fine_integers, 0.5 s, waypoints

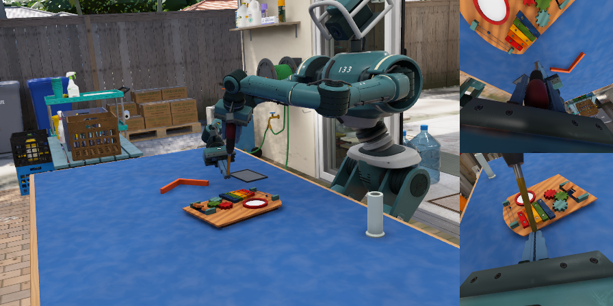R 506 -106 68, 7 83 -56, 100 -9 -1, 1. L 515 -21 219, -5 -44 -90, 71 -64 28, 34. Base. Camera 1083 1354 520, -37 -90 -23, -92 39 -7
50566,-10641,6829,-17150,-15665,-9059,128,51484,-2086,21880,25134,10403,-3085,3435,0,0,0

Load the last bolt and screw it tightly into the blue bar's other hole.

50575,-10659,6832,-17152,-15666,-9062,1154,51485,-2088,21874,25576,9050,-2811,33,0,-1,0
